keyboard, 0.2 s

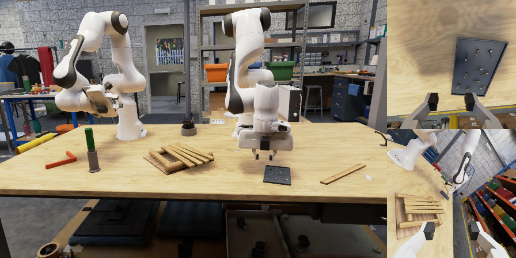R -345 158 1088, 99 1 -10, -7 -71 -70, 50. L 260 361 881, 0 100 1, 97 0 -26, 40. Camera 436, -1 26 96, 100 4 0

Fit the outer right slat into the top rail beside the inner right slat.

L> d44 f3 s6 e6 z11
